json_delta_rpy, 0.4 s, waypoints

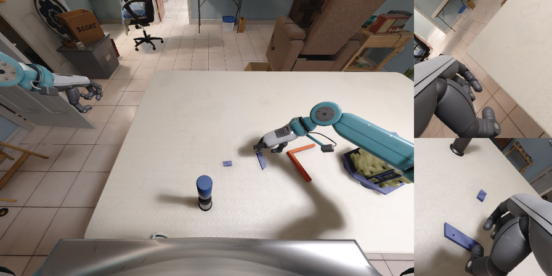R 432 -230 48, 0 0 -100, -1 100 0, 18, tips 17 24 107, 17 70 108, 6 43 74. L 541 395 191, 0 0 -100, -98 19 0, 19, tips 17 -24 106, 17 -71 108, 6 -44 74. Base. Head 0 55. Camera 168 0 524, 57 0 -82, 0 -100 0

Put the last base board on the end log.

{"right": {"position": {"x": -13.1, "y": 8.1, "z": -41.0}, "rotation": {"roll": 0.0, "pitch": 0.0, "yaw": 7.1}, "grip": 0.18, "thumb": {"thumb_x": 0.1, "thumb_y": -0.1, "thumb_z": -0.1}, "index": {"index_x": -0.9, "index_y": -0.1, "index_z": -0.2}, "middle": {"middle_x": 0.0, "middle_y": 0.0, "middle_z": 0.1}}, "left": {"position": {"x": -0.1, "y": -0.1, "z": 0.1}, "thumb": {"thumb_x": -0.2, "thumb_y": 0.2, "thumb_z": -0.2}, "index": {"index_x": -0.1, "index_y": 0.0, "index_z": -0.1}, "middle": {"middle_x": 0.0, "middle_y": 0.0, "middle_z": 0.1}}}
